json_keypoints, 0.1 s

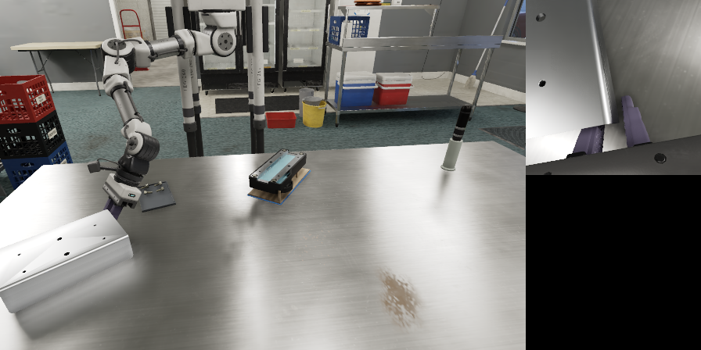R 797 -317 21, 35 -49 -80, -82 -58 0, 20. Base. Camera 1508 17 520, -88 10 -47, 11 99 -1
{"arm": {"points": [754.9, -258.3, 117.0, 813.1, -306.0, 21.5, 780.7, -328.8, 21.4]}, "base": [0.0, 0.0, 0.000]}

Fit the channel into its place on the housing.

{"arm": {"points": [755.0, -258.1, 117.4, 805.2, -311.5, 21.8, 788.9, -323.0, 21.7]}, "base": [0.0, 0.2, 0.000]}
